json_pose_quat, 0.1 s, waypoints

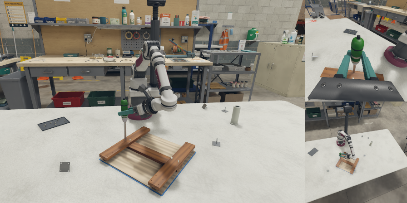R 332 -89 933, -58 -70 -40, -77 64 0, 31. Camera 1093 -66 1278, -92 13 -36, 13 99 2
{"arm": {"position": [0.332, -0.089, 0.933], "rotation": [0.494, 0.355, -0.759, 0.233], "gripper": 0.031}}

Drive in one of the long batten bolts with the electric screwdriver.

{"arm": {"position": [0.331, -0.089, 0.932], "rotation": [0.493, 0.354, -0.760, 0.231], "gripper": 0.000}}
